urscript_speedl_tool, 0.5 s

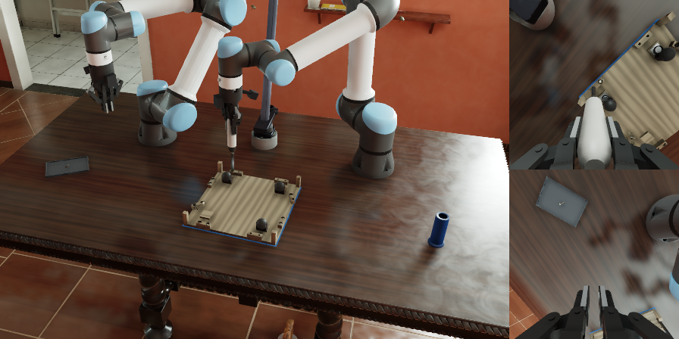R -477 799 1555, 0 100 0, 70 0 71, 11. L -74 871 1544, -1 100 -1, 45 -1 -89, 29. Camera 1075, 0 56 83, 100 -1 0

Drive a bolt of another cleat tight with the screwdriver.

speedl(in_tool([0.000, 0.000, 0.000, 0.00, 0.00, 0.00]), a=5) # right
rq_move(221) # right
speedl(in_tool([0.000, 0.000, 0.003, 0.00, 0.00, 0.00]), a=5) # left
rq_move(196) # left
